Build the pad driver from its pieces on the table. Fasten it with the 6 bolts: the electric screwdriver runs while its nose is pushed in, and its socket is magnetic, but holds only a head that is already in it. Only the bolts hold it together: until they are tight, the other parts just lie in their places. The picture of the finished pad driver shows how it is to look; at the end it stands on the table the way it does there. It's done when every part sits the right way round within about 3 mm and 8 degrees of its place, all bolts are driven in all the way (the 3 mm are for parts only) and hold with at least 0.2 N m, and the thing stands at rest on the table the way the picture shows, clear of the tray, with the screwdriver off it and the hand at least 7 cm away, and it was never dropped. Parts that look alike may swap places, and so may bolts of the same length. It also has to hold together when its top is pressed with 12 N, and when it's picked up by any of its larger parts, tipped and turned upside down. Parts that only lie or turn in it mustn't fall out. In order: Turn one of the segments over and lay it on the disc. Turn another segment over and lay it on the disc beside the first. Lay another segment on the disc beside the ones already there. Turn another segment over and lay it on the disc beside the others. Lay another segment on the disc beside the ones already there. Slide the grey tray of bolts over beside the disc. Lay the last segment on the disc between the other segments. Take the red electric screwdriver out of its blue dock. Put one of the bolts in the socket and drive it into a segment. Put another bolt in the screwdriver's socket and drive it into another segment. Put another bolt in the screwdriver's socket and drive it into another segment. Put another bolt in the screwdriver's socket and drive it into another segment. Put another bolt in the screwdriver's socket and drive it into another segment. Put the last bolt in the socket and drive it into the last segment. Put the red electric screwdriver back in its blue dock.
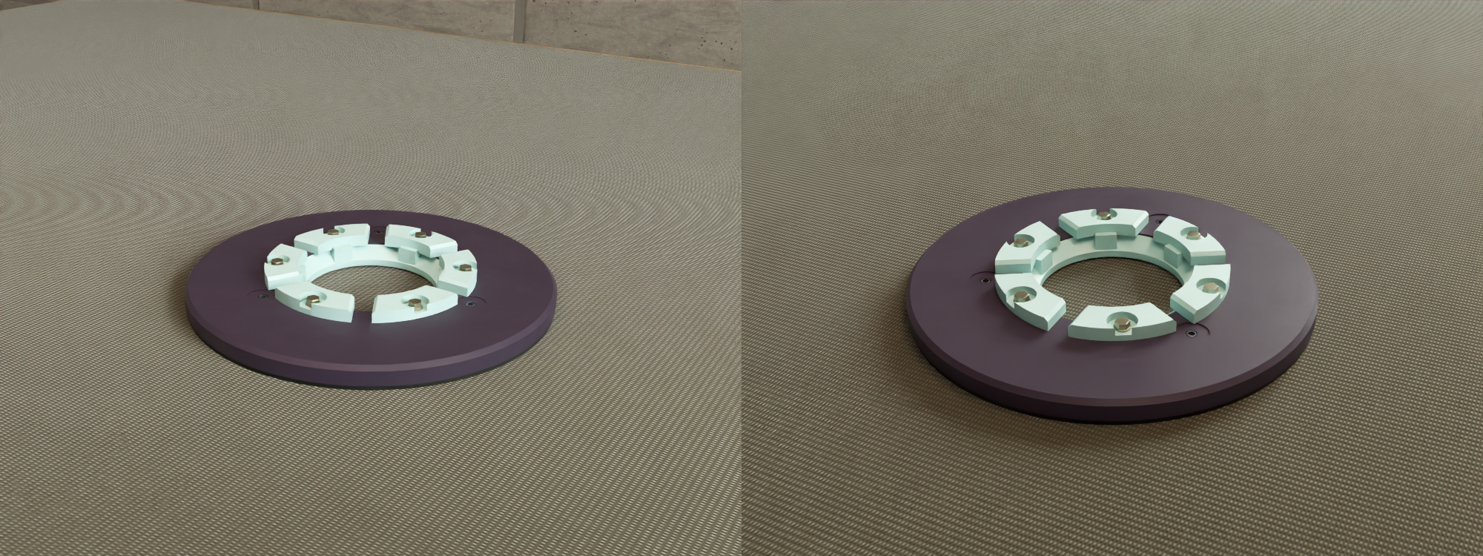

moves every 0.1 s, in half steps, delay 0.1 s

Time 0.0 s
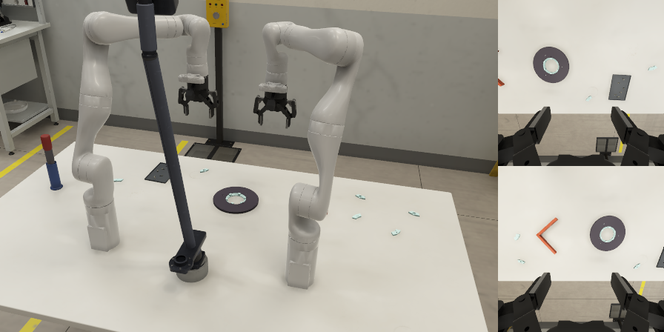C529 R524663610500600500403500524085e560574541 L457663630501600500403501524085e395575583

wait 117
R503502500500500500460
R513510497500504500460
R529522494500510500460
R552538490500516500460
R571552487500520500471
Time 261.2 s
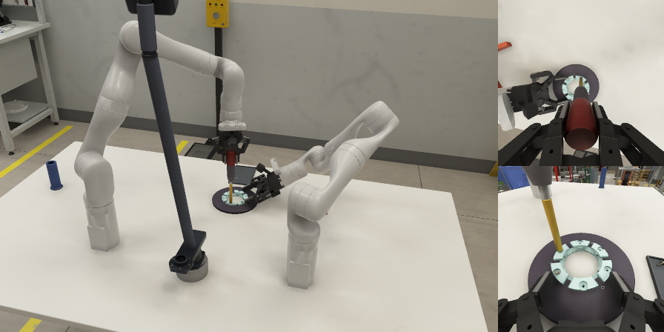C529 R499740616412546490488500599081e609645587 L487694604500600501401500490034e419581583

hold
hold
hold
hold
hold
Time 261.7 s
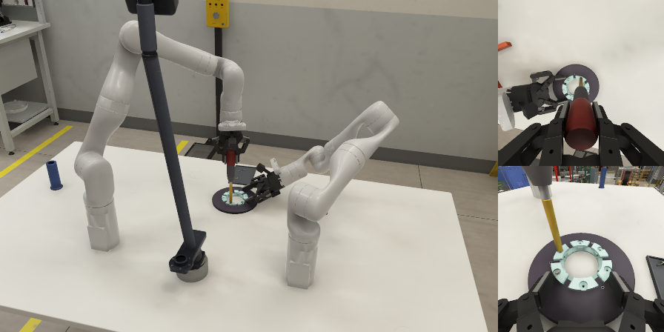C529 R499740616412546490489500599081e609645587 L487694604500600501401500490034e419581583

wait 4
L498500501
hold
L500502503
L500502500
L499502498
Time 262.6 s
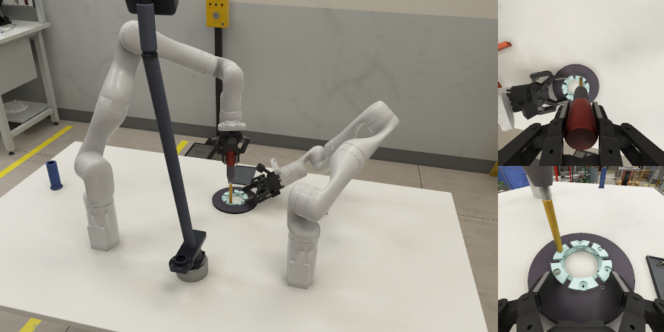C529 R499740616412546490489500599081e609645587 L487694604500600500401500490034e419581583

L499502496
hold
L503502500
L502502506
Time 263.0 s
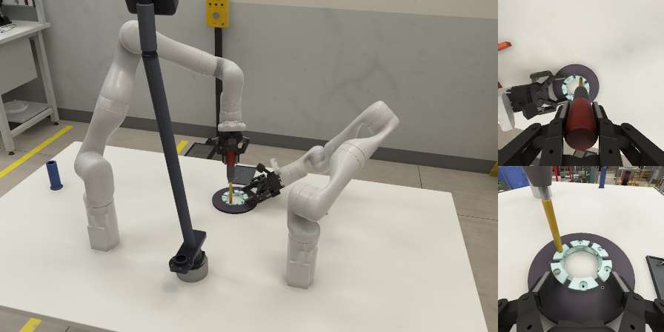C529 R499740616412546490489500599081e609645587 L487694603500600501401500490034e419580583

hold
L498502504
L497502500
L496502498
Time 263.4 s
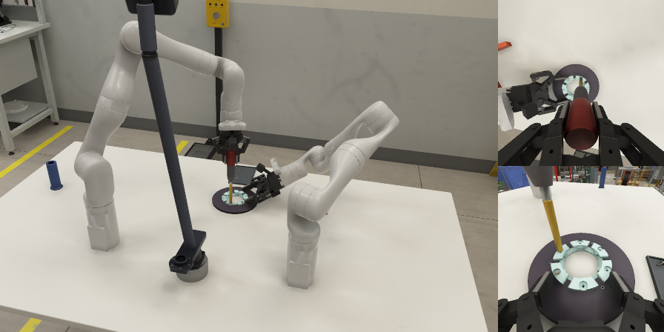C529 R499740616412546490489500599081e609645587 L487694604500600500401500490034e419581584

L496502495
L498502494
hold
L499502496
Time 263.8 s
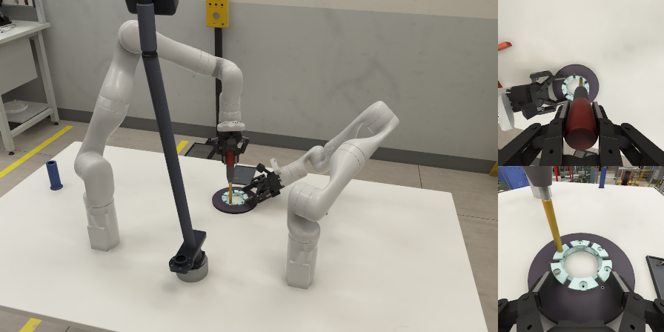C529 R499740616412546490488500599081e609645587 L486694603501600501401501490034e418580583

hold
hold
hold
hold
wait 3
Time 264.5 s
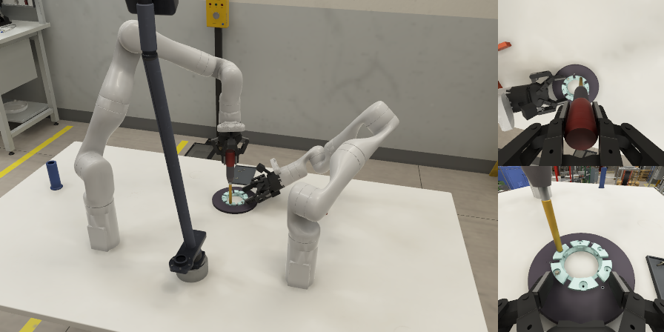C529 R499740616412546490489500599081e609645587 L486694603501600502401501490034e418580582

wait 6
L500500500
L501502502
L501506504
L501510504
L500512503
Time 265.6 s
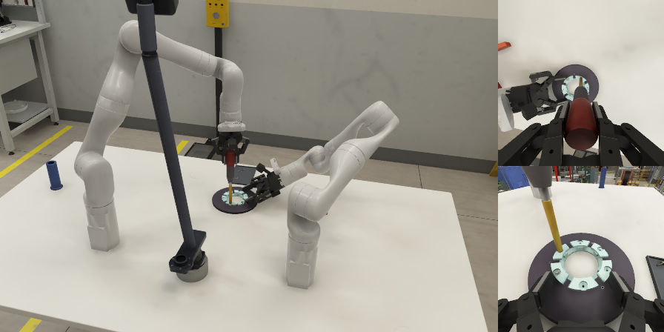C529 R499740616412546490489500599081e609645587 L486694603500600501401500490034e419580583

L500512500
L500514500
hold
L498510501
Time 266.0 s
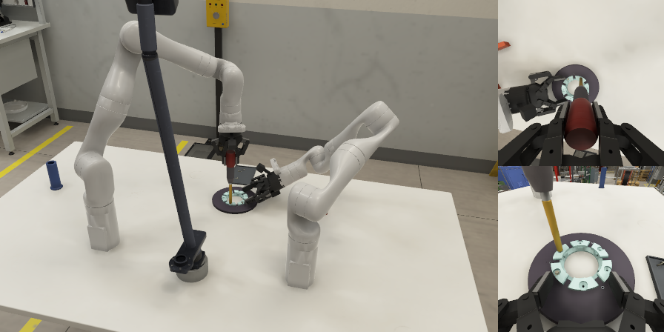C529 R499740616412546490489500599081e609645587 L486695603500600501401500490034e419581583

L498508501
hold
hold
hold
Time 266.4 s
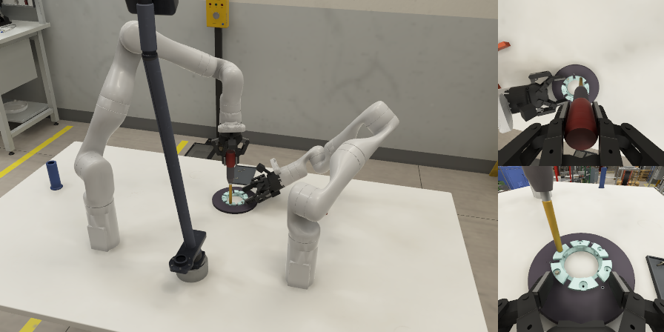C529 R499740616412546490489500599081e609645587 L486695603500600501401500490034e419581583

hold
hold
hold
hold
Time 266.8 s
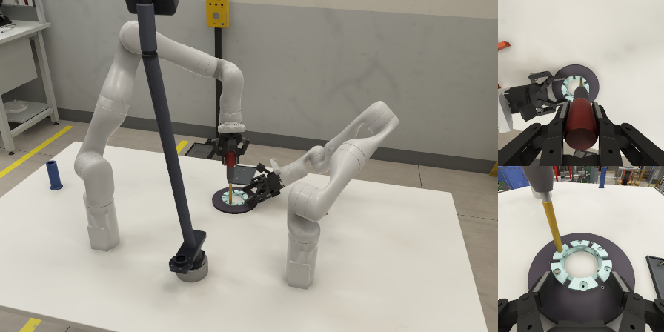C529 R499740616412546490489500599081e609645587 L486695603500600501401500490034e419581583

hold
hold
hold
hold
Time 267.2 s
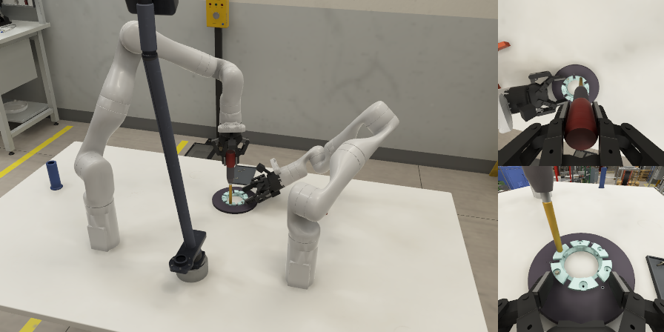C529 R499740616412546490489500599081e609645587 L486695603500600501401500490034e419581583

L500508500
L500510500
hold
hold
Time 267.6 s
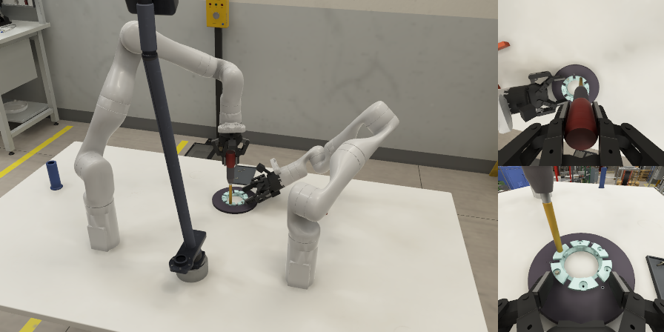C529 R499740616412546490489500599081e609645587 L486696603500600501401500490034e419581583

hold
hold
hold
L498510501
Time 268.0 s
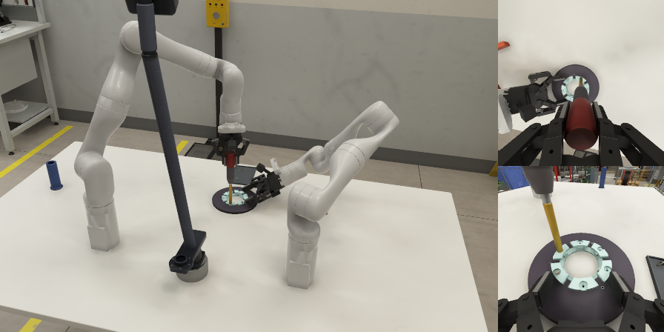C529 R499740616412546490489500599081e609645587 L486696603500600501401500490034e419581584

hold
hold
hold
L500510500
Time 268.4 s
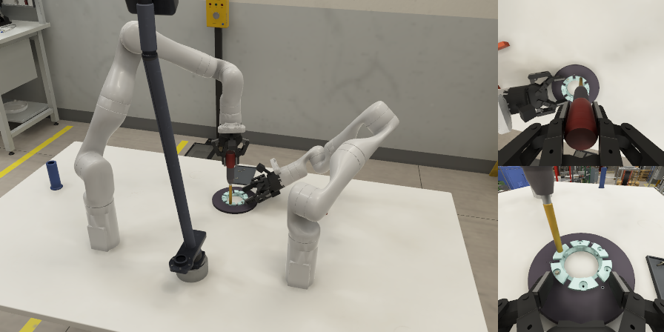C529 R499740616412546490489500599081e609645587 L486696603500600501401500490034e419581584

hold
hold
hold
hold
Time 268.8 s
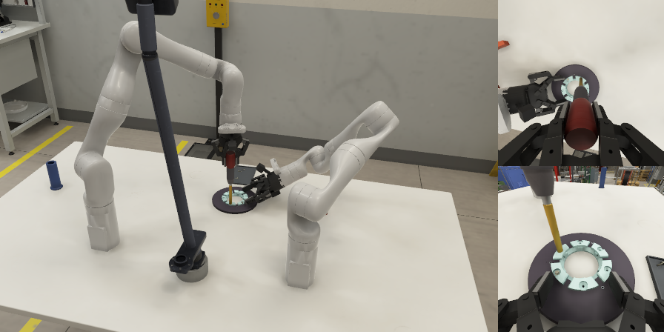C529 R499740616412546490489500599081e609645587 L486696603500600501401500489034e419581584

hold
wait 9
L498506501
L498502501
L498496501
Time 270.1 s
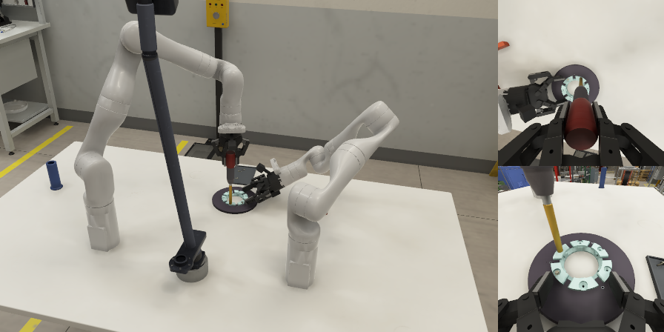C529 R499740616412546490489500599081e609645587 L486696603500600501401500490034e419581584

L500492500
L500486500
L500478500
L500466500
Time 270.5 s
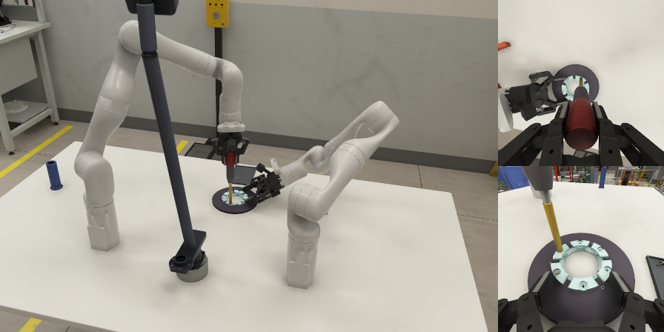C529 R499740616412546490489500599081e609645587 L486693603501600501401501490034e418580583

R503512500500500500504 L501462502
R508502501 L501448502500502500500
R517486501500502497500 L497438503500504500500
R524462506 L491434508500506500500
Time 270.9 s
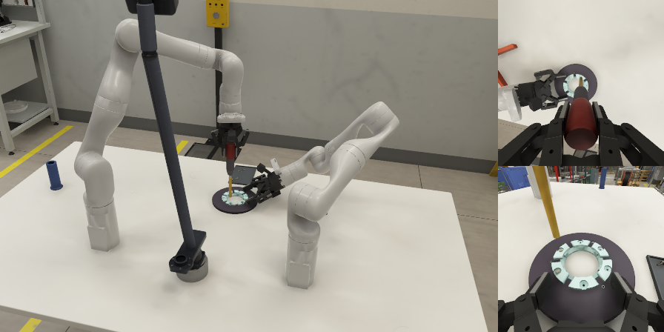C529 R500740616412546490488500599085e610646587 L486685603500600501400500491034e416579582

R522442513 L483438511500508500500
R515450521492500491500 L476444518500508500500
R505466527482504481500 L467450523498508501500
R492478528475506474500 L456458529500508503500
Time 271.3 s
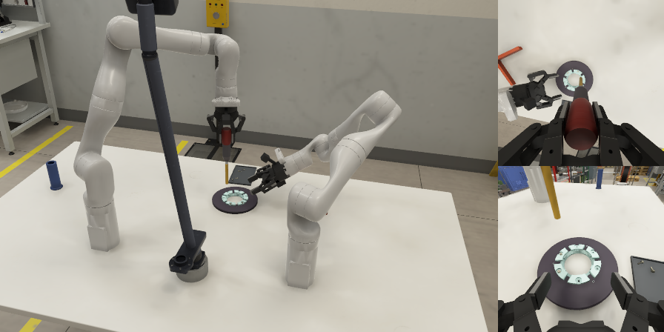C529 R504729620415552489491507599085e604631585 L481671607500600500400500497034e409576579

R487486532474506472500 L450464534501506502500
R480488535475506471500 L443470538500506500500
R477492535477508470500 L436472541500508500500
R476494536478510471500 L434476543500508500500
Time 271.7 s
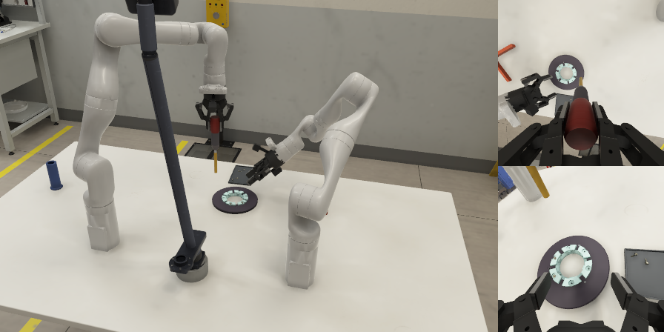C529 R501727626425564483498524597085e589621589 L471665614500600500400500502034e403574578

R480496538480510470460 L437478543500506500500
R480496538480510470460 L441484539500506503500
R477492538483510470460 L450486534
R479496537484512469460 L465486524501504502500
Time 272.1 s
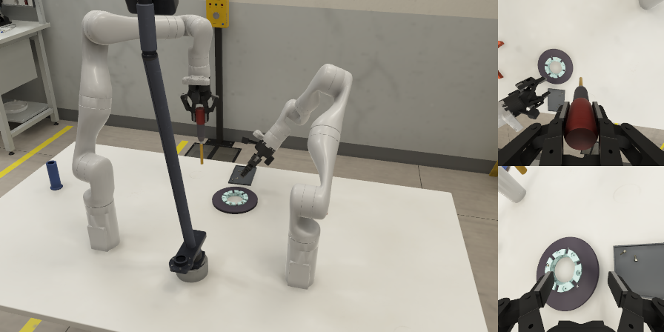C529 R496726635440577477515539591056e564615595 L457661623500600500400500507034e395573576

R477496535484512469460 L477490517
R477498532483514467464 L490494506
R479504531484516466500 L497498503500500500500
R479506528486516465500 L500498500
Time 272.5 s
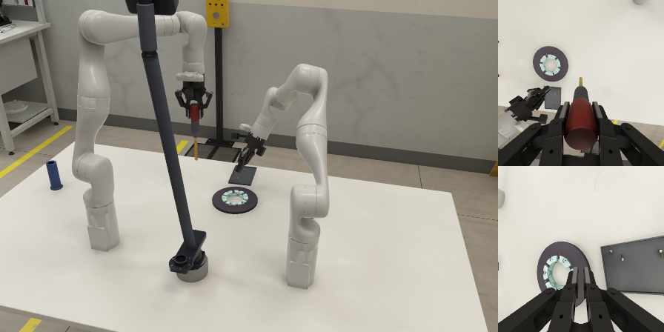C529 R492725641455585473531544584009e550616598 L453660625499600500400499508034e394572575

R485508526487518463500
R485510523488518461500
R488516520489520459500
R489520515491520458500
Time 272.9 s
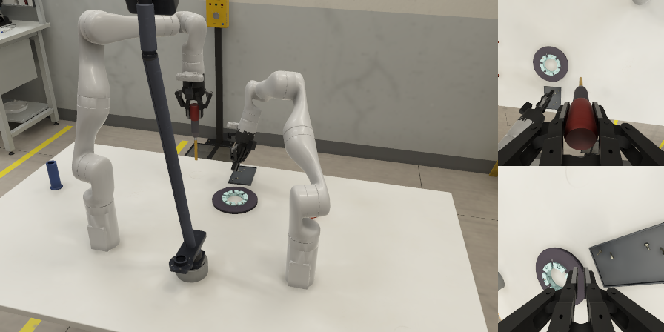C529 R489727647478592468557539573009e528625602 L453660625499600500400499508034e394572575

R493524511492522457500
R494528508495522454500
R498530507497522453500
R498530504498520457500
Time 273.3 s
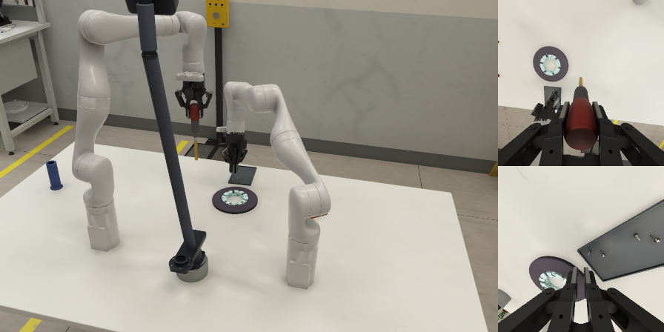C529 R488731650500594466575522562009e515635604 L453660625499600500400499508034e394572575

R503526503500518463500
R503522500501512473500
R502516499500508482500
R504510499501504489500
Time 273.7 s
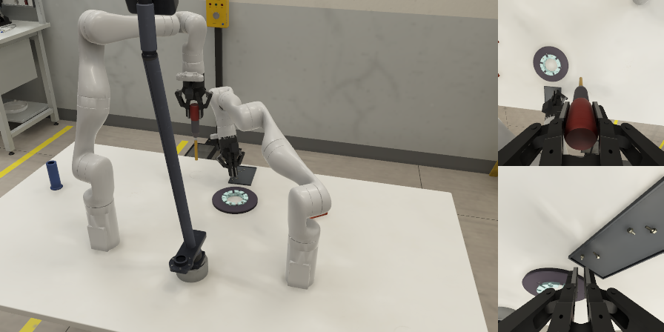C529 R488736650518592465585503552009e504651605 L453660625500600500400500508034e394572575

hold
R500500500500500500500
hold
hold
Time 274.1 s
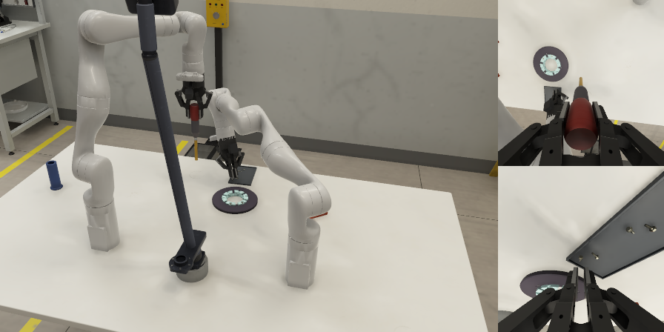C529 R488736650520592465586500551009e503655605 L453660625500600500400500508034e394572575

hold
hold
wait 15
R500504500500506500500
R497510500500514500500
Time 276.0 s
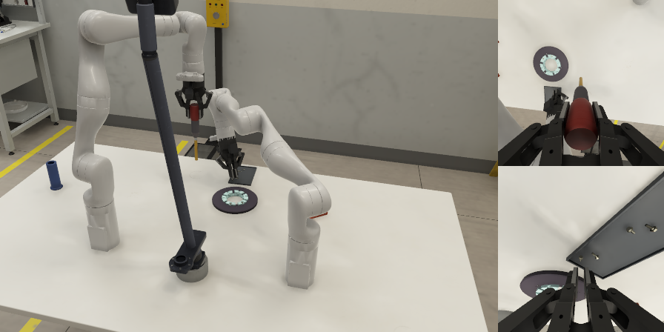C529 R488737650520592465587500550009e503655606 L453660625500600500400500508034e394572575

R500514500500514500500
R500512500500510500500
R500510500
R500510500
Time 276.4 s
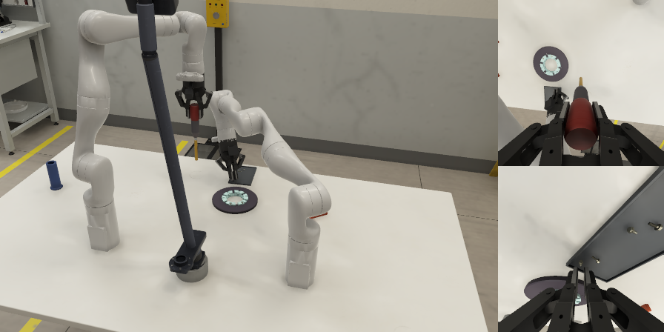C529 R488739650517592464590500543009e504657606 L453660625500600500400500508034e394572575

R499510498
R499506498
hold
hold
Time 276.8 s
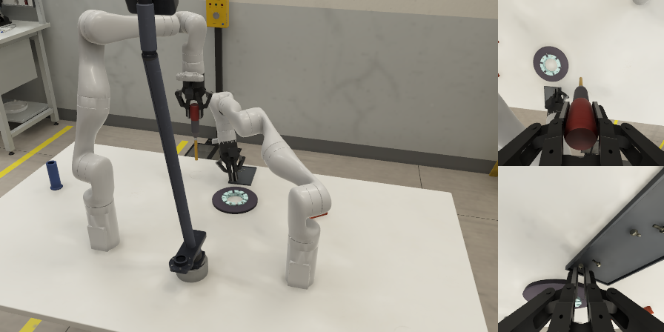C529 R488741650517592464590500543009e504657606 L453660625500600500400500508034e394572575

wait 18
R500502500500500500495
hold
hold
hold
hold
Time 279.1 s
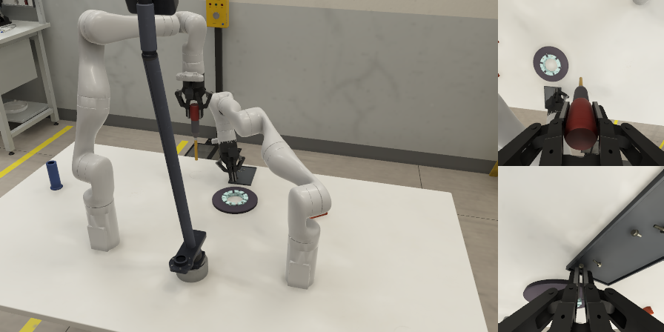C529 R488741649517592464590501543002e504657606 L453660625500600500400500508034e394572575

R501502502
R501500502500500500500
R501490502500498506500
R501474502499492514500
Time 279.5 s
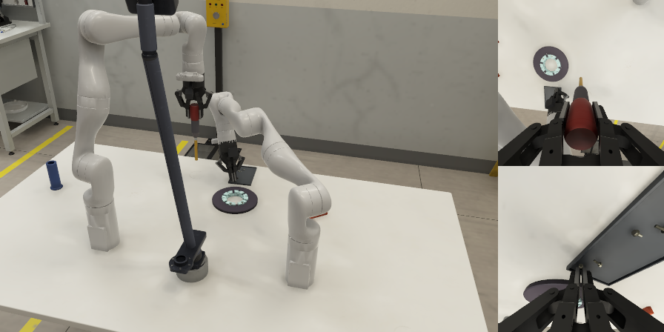C529 R488741650517592464590501543002e504658607 L453660625500600500400500508034e394572575

R504456499499486524500
R507450496502482530500
R514452491504480533500
R517454486504480536500
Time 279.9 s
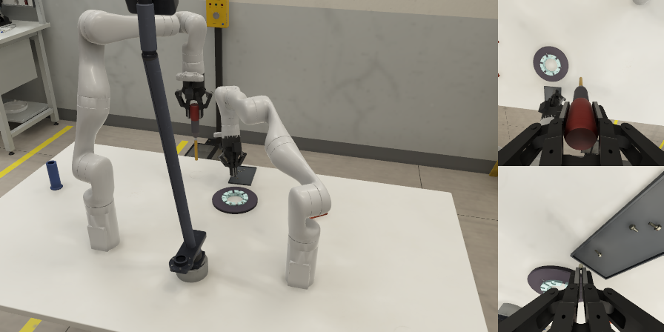C529 R489734649506593464585514551002e510643605 L453660625500600500400500508034e394572575

R526460481504480536500
R535468476506480535500
R542478469507478533500
R548482467508480535500e585432470
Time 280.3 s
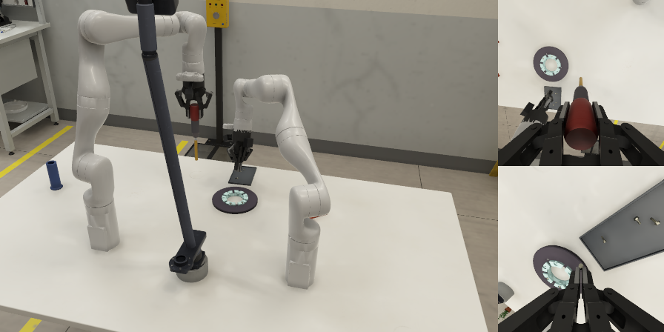C529 R493726645488594467570532564002e525623601 L453660625500600500400500508034e394572575

R551488465510480533500
R548490464512482532500 L503498500
R547492466512482529500 L516498497
R550494466512482529500 L535498494
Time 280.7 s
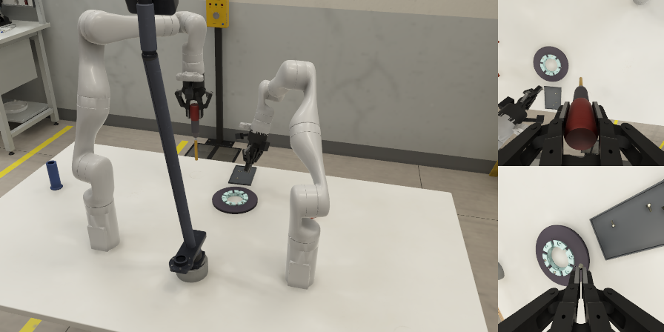C529 R503723638470591471550541576002e542610594 L454660625500600500400500508034e394572575

R550494466515484530500 L563496491
R548494464515484530500 L586494490
R547492466515484527500 L602494487
R544492465515484527500 L606492486
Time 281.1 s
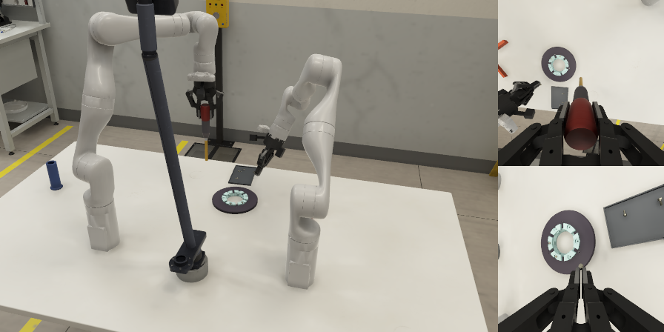C529 R513721630455586476531541586002e561605588 L466659624499600500400499508034e401575581

R535492467519484529500 L606492483
R526496472520484530500 L607494481
R515496474522484529500 L605496482
R506498476522486529500 L602496484
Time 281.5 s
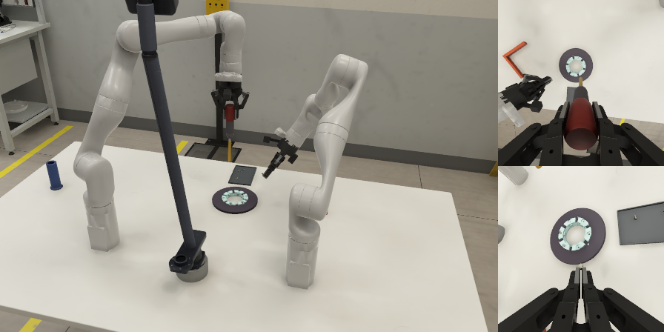C529 R521720623441578481512532594002e579605581 L488658620499600500400499508034e418582588

R490496479526486531500 L586502487
R480498483527486532500 L569512489
R473498489526488528500 L546522495
R469502495522490523500 L526526496
